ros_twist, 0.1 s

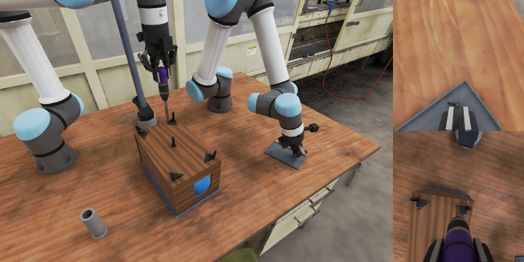R 263 24 1129, -1 1 -100, -25 97 1, 34. L 558 460 794, 13 40 -91, 95 -30 0, 8. Camera 861 -183 1394, -67 38 -64, 50 87 -2

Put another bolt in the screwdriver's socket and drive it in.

right_twist: {linear: {x: -0.001, y: -0.001, z: -0.012}, angular: {x: 0.00, y: 0.00, z: 0.00}}
right_gripper: {position: 0.024}
left_twist: {linear: {x: 0.000, y: 0.000, z: -0.011}, angular: {x: 0.00, y: 0.00, z: 0.00}}
left_gripper: {position: 0.009}
